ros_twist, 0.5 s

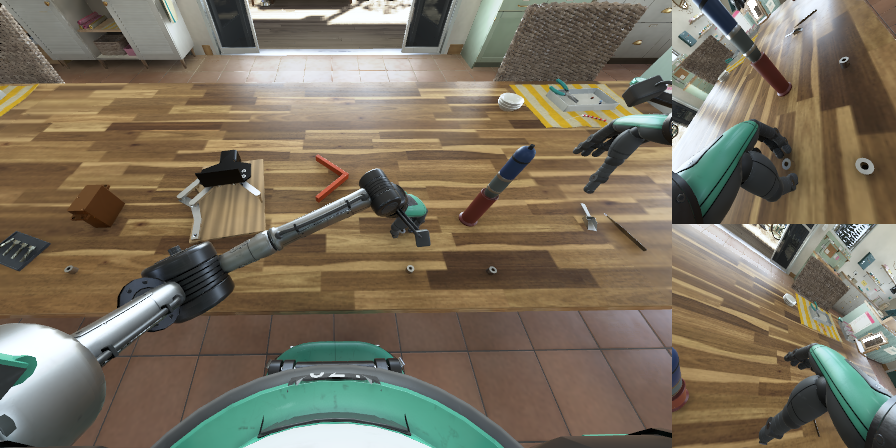R 472 -512 192, 0 0 -100, 91 -42 0, 96, tips 15 -12 123, 21 106 124, 4 106 125, -13 107 122, -28 104 102. L 434 -177 17, 1 1 -100, -50 86 0, 30, tips 15 -24 124, 24 -69 126, 6 -69 126, -9 -40 66, -22 -39 59. Base. Head -1 49. Camera 137 -1 507, 54 -1 -84, -1 -100 0

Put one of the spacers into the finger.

right_twist: {linear: {x: 0.000, y: 0.000, z: 0.000}, angular: {x: 0.00, y: 0.00, z: 0.00}}
right_gripper: {position: 0.096}
right_thumb: {thumb_x: 0.000, thumb_y: 0.000, thumb_z: 0.000}
right_index: {index_x: 0.000, index_y: 0.000, index_z: 0.000}
right_middle: {middle_x: 0.000, middle_y: 0.000, middle_z: 0.000}
right_ring: {ring_x: 0.000, ring_y: 0.000, ring_z: 0.000}
right_little: {little_x: 0.000, little_y: 0.000, little_z: 0.000}
left_twist: {linear: {x: 0.000, y: 0.002, z: -0.001}, angular: {x: 0.00, y: 0.00, z: 0.00}}
left_gripper: {position: 0.011}
left_thumb: {thumb_x: 0.000, thumb_y: -0.018, thumb_z: 0.000}
left_index: {index_x: 0.000, index_y: 0.025, index_z: 0.000}
left_middle: {middle_x: 0.000, middle_y: 0.023, middle_z: 0.000}
left_ring: {ring_x: 0.000, ring_y: 0.000, ring_z: 0.000}
left_little: {little_x: 0.000, little_y: 0.000, little_z: 0.000}
cmd_vel: {linear: {x: 0.000, y: 0.000}, angular: {z: 0.000}}
head: {pan: 0.00, tilt: 0.00}
